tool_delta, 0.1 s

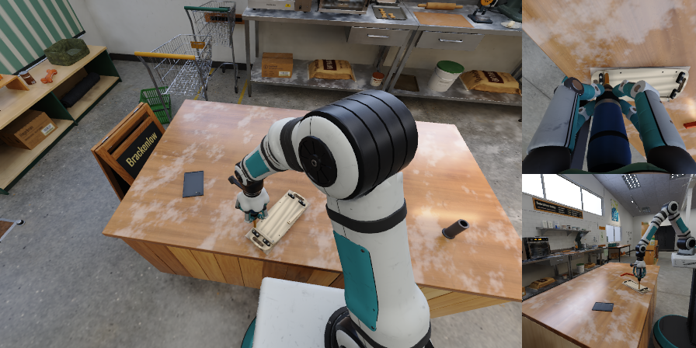R -22 746 413, 3 100 3, 100 -3 -9, 28, tips 0 -25 146, 21 -7 145, 12 16 146, -12 17 146, -23 -7 146. Base. Camera 900, 0 78 62, 100 0 0

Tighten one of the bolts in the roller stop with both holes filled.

R500500504500500500485t500529481i461510468m479466468r518465470l538515470 B500500500
